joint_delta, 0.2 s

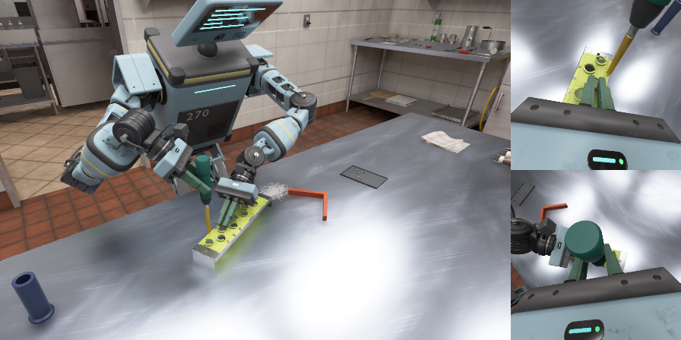R joints 71 46 -15 109 77 -86 -14, 567 -264 201, 46 55 -70, 77 -64 0, 29. L joints 110 0 -102 77 37 -25 -128, 567 -222 64, 43 -74 -52, -87 -50 0, 7. Torso joints 352. Base. Camera 1145 -542 601, -70 52 -49, 60 80 0

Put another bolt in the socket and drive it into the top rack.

R500499499498499501498471 L501498496497505499498502
